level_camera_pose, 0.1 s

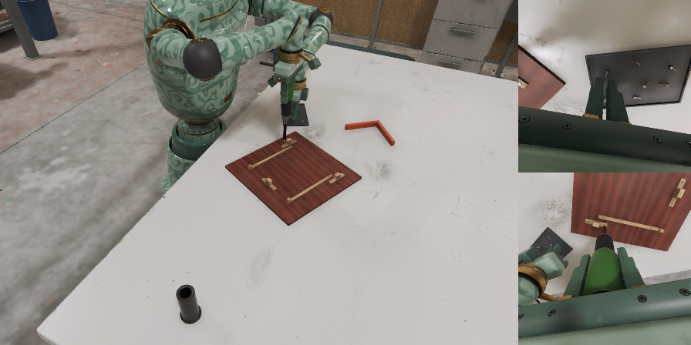R 88 585 986, -1 100 0, -45 0 -89, 36. L 130 757 1139, 0 100 0, 30 0 96, 6. Base. Camera 792, 0 68 74, 100 0 0
R522646497499600500455500411036 L532689535500600500530500596006 B500500500

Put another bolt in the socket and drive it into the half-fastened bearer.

R522648497499600500455500411001 L532692535500600500530500596008
